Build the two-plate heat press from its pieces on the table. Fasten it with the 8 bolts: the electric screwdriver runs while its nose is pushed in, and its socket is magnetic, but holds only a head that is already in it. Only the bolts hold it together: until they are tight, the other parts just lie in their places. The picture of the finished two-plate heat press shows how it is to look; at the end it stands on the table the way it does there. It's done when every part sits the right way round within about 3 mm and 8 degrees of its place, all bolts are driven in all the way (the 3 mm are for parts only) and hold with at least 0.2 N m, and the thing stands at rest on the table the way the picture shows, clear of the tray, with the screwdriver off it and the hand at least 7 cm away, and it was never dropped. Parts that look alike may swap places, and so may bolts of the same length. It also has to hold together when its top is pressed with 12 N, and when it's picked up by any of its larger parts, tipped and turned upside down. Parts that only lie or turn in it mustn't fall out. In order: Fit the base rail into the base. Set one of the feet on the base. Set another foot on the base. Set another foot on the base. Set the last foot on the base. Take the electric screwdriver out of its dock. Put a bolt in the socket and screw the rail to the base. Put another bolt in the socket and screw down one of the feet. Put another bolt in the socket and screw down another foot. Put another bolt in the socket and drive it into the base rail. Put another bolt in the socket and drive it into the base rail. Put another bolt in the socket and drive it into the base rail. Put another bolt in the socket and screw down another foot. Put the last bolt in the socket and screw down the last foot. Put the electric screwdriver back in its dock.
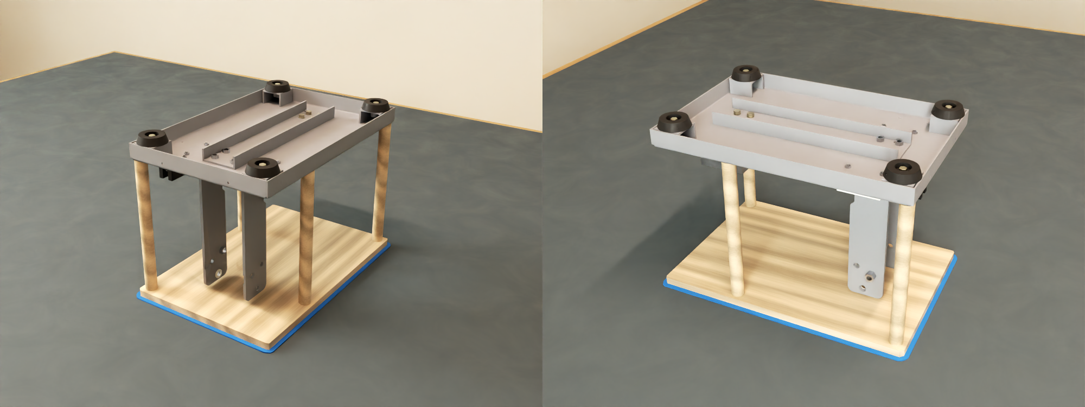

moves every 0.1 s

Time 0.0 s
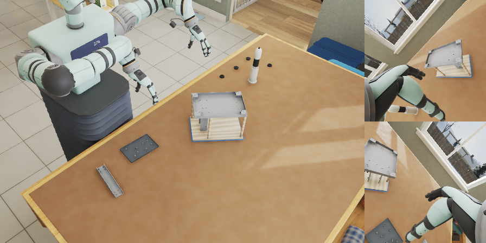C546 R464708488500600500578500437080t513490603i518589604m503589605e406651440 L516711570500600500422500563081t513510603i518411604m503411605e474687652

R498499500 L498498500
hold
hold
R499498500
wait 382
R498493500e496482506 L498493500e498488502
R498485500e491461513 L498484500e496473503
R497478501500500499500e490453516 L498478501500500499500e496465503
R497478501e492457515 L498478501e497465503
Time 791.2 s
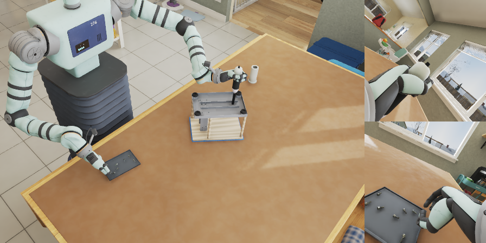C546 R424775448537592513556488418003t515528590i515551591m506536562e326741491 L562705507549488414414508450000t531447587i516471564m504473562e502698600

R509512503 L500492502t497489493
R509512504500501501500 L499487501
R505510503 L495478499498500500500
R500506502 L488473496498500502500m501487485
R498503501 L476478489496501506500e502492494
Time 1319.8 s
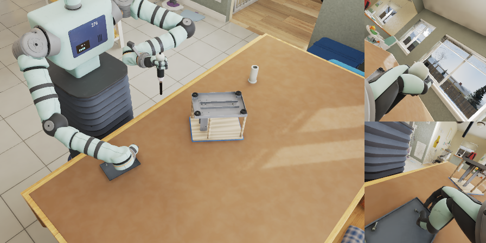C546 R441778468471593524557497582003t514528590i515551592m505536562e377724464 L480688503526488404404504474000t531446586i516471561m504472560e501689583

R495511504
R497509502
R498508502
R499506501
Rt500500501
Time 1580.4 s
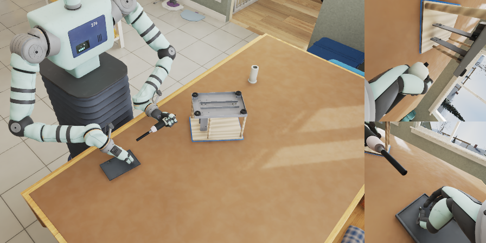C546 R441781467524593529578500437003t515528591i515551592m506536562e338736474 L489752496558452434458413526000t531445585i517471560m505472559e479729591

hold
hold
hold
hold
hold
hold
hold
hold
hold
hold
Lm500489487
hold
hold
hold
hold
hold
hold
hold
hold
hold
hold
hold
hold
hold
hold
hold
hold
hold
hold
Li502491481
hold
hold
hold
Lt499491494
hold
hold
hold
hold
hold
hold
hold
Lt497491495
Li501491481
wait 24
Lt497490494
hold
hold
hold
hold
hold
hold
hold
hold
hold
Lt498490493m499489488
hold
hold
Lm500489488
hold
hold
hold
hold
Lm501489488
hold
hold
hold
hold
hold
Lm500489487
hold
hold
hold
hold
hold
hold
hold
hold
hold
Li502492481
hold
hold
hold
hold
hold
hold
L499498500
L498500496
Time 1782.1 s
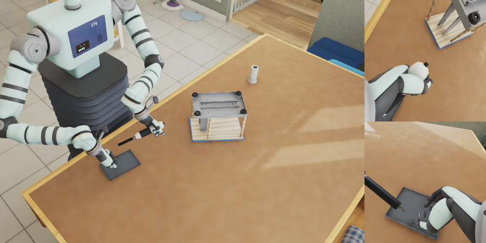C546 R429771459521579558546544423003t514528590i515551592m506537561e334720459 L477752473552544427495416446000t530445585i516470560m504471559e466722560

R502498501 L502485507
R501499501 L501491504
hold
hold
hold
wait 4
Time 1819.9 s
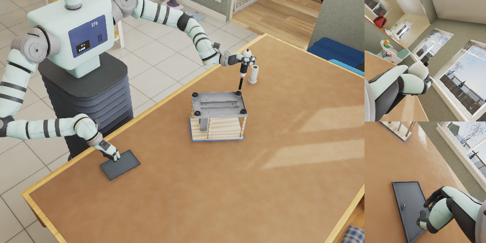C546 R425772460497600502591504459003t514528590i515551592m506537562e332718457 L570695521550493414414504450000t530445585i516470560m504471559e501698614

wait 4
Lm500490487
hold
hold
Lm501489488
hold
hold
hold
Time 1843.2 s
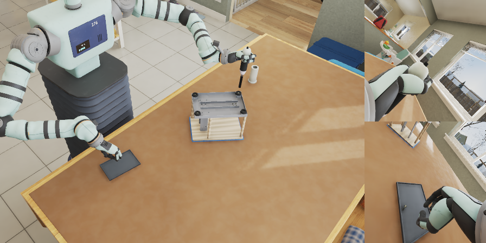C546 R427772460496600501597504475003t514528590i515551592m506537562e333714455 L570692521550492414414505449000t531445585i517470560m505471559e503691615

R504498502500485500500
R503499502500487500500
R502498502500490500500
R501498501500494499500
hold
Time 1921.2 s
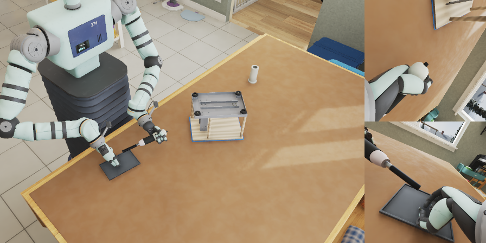C546 R430782463534593516545499411002t515528590i515551591m505536563e336720458 L478758474547471416471406516000t530445585i517470559m505471559e463737583

R500500502
R501502502 Lm500489488
R501504502500499500500
R501504502
hold
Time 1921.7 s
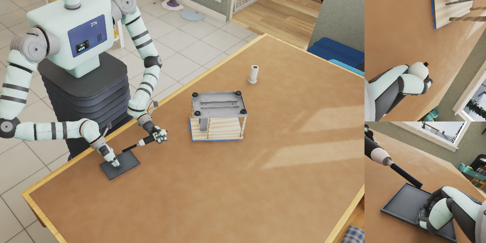C546 R431783464534593517545499411002t515529590i515551591m505536563e336721459 L478758474547471416471406516000t530445585i517470559m505471559e463737583

hold
hold
Rt499499501
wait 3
Rt499499501
Rt499500500
Rt500503499i500497499m500500499
Rt500505498i500496498m501500497
Rt500506498i501494498
R500500501t500505498m500500497
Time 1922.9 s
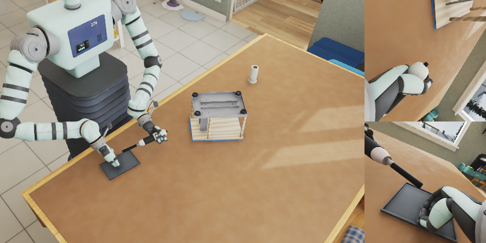C546 R431783464534593517545500411000t515532588i516547590m505536560e336721459 L478758474547471416471406516000t530445585i517470559m505471559e463737583

Rm500500497
R500498502500500500500t500503500i500498500
Ri500497499m500500497
Rt500503499
R499499501t500504499i501496499m500500497
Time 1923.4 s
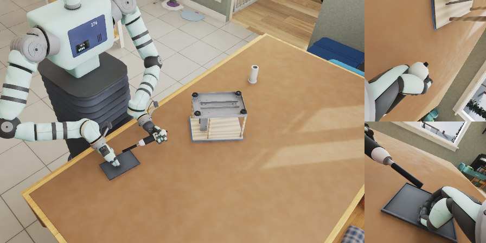C546 R431783464534593517545500411000t515534589i516545590m505536556e336721459 L478758474547471416471406516000t530445585i517470559m504471559e463737583

R500500501
R500496501i501496498m500500498
R500492501501500500500m500501498
R500490501504500499500t500505498i500495498
R500489501507500498500
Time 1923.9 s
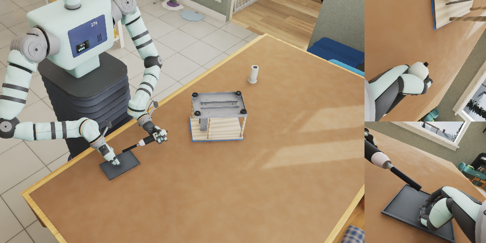C546 R431781464534592518545501411000t515534589i516545591m505537553e336720458 L478758474547471416471406516000t530445585i517470559m504471559e463737583

R500490501509500498500m500501499
R500492501510501498500t501505497i501495497
R501493501510501498500
R501493501510500498500e500488491 Lm501490487
R500492501509500498500
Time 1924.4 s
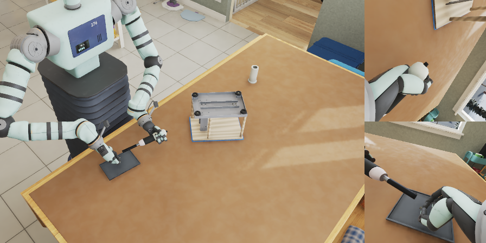C546 R431777464538585536545517412000t515534590i516545591m505538552e334714454 L478758474547471416471406516000t530445585i517470559m505471559e463738583

R500492501510500498500
R500493501510500498500
R499493501510500498500 Lm500490487
R500493501510500497500
R501493501510500497500
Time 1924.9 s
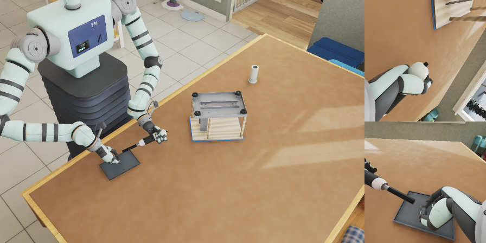C546 R431774465542575551546531417000t515534590i516545591m505538552e333709451 L478758474547471416471406516000t530445585i517470559m505471559e463738583

R500493501510500498500
R500493501509500498500
R500493502509500498500
R501494503509500498500
R504494503506500499500
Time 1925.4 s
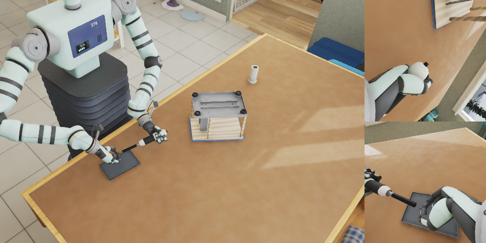C546 R432770465545563563547544423000t515534590i516545591m505538552e334704449 L478758474547471416471406516000t530445585i517470559m505471559e463738583

R505495504503500499500
hold
hold
Lm499490488
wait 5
R501499502 Lm501490488
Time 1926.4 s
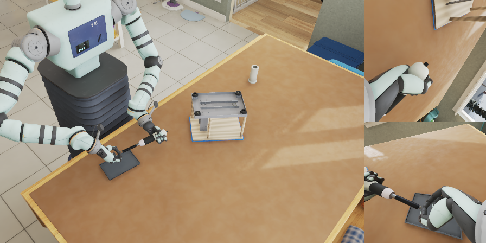C546 R433770466545561565547545424000t515534590i516545591m505538552e335703448 L478758474547471416471406516000t530445585i517470559m504471559e463738583

R503499503500501501500
R503498503
R502497502500500500500 Li502492482
R501498502
R501499503
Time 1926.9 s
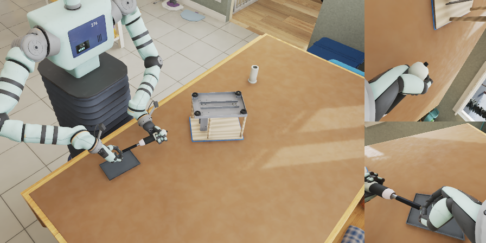C546 R434770466545561565547546424000t515534590i516545591m505538552e336704448 L479758474547471416471406516000t530445585i517470559m505471559e463738583

R501500503
R501500503
R500499502498498503500
R500498502496496506500
R501497501494495509500
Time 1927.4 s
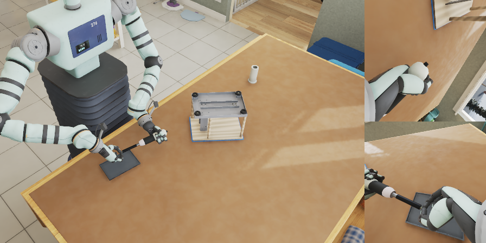C546 R434770467541565564547546424000t515534590i516545591m505538552e337704448 L478758474546471416471406516000t530445585i517470559m505471559e463738583

R501496501493493512500
R501496501493493512500
R501497501494494510500
R500497501496496506500 Li501492482
R500498501 Lm499490488
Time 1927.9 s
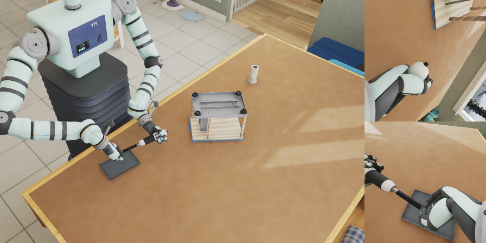C546 R434770467522577560547546424000t515534590i516545591m505538552e345700445 L479758474546471416471406516000t530445585i517470559m505471559e463738583

R500498502496500500500e503499500
R500498502492501497500
R500498502488502495500t502505497
R499499503486502494500
R499498503485503493500
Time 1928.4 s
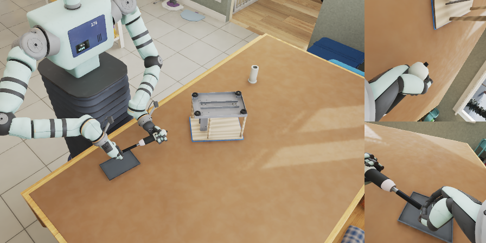C546 R434770466528584547547530417000t515534590i516545591m505538552e343703446 L478758474546471416471406516000t530445585i517470559m504471559e463737583

R500497502484503493500
R500498502484503493500 Lm501490488
R500498503484503493500
R500498503484503493500e497519511
R500499502485503493500
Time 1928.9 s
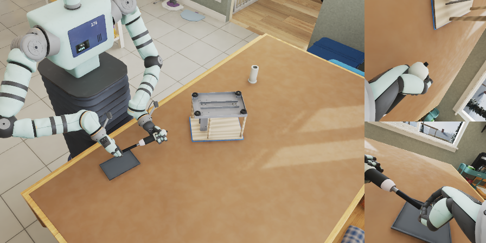C546 R435770466540589519545499411000t515534589i516545591m505538552e340712452 L478758474546471416471406516000t530445585i517470559m505471559e463737583

R500500502485503493500
R500499503484503493500i501496498
R499499503484503493500
R499499502484503493500e500516513
R500500502484503494500
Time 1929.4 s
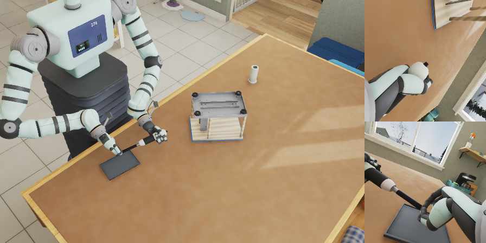C546 R435770466552585491538468413000t516534589i516545591m505538552e338722459 L478758474546471416471406516000t530445585i517470559m505471559e463737583

R500500502485503494500
R500499503490503499500
R501498503497503506500
R501497502505501509500
R501497501511499509500
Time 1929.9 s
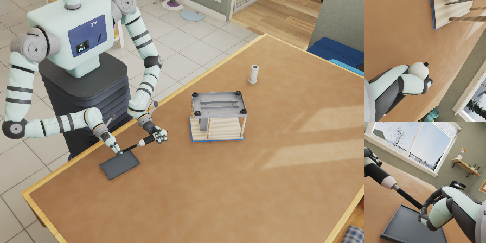C546 R435770466548585480536460416000t516534589i516544591m505538552e340727463 L479758474546471416471406516000t530445585i517470559m505471559e463737583

R501497500514498508500e503487486
R500497500515497507500t501505498
R500498500515497507500
R500497500515497507500 Lm500490488
R500497501515497507500i501495497
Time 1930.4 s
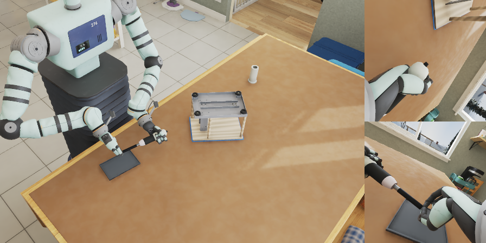C546 R435770466536593507543489411000t516535590i516545591m505538552e340719456 L478758474546471416471406516000t530445585i517470559m505471559e463738583

R501497500515498508500
R501498500515498508500e508481486
R501498500515497507500t501505498
R501498500515497507500t501503499i500497498m500500501
R500498500515497507500m500499502
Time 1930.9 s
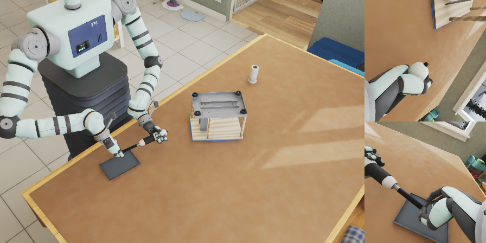C546 R435770466522591534547521414000t515535590i517544591m505538552e344710450 L479758474546471416471406516000t530445585i517470559m505471559e463737583

R500498500515497507500m500499503
R501499500514497507500i500497498 Lm499490488
R500498500511498506500m500500502
R500498500507499504500
R500498500504499502500t500502499
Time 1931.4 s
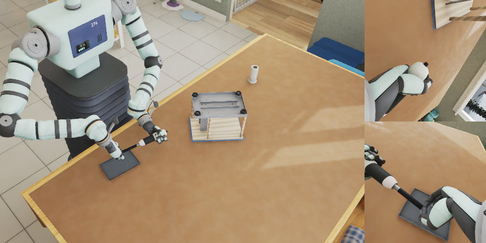C546 R435770467511583555547545424000t515535590i516544591m505537556e347705447 L478758474546471416471406516000t530445585i517470559m504471559e463737583

hold
hold
Lm501490487
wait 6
Rt500501499i500498499
Rt499500500i500499500
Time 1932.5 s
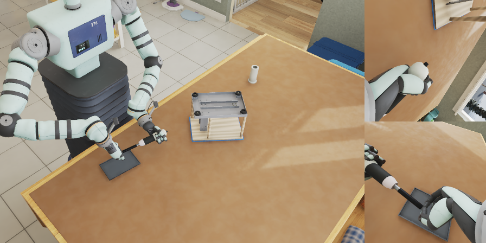C546 R435769466510582556547546425000t515535590i516544591m505537556e347705446 L478758474547471416471406516000t530445585i517470559m505471559e463738583

R498499501t500499500i500501500
R496499500t500498500i500502500
R493499497t500497500i500503500 L500497502
R490500493t500496500i499504500m500500501 L500494501
R491501491t500495500i499505500m500500503 L500488501
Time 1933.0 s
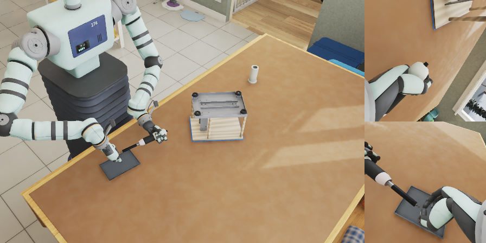C546 R431770464510582556547546425000t515532590i516548591m505537556e345704446 L478757474546471416471406516000t530445585i517470559m505471559e463737583

R496501489m500500505 L499480501
R499500488t500497501m500500502 L500476501e510494499
R500500488500500500500m500500502 L500476501
R499500489m500500502 L500479501
R499499492 L500483501
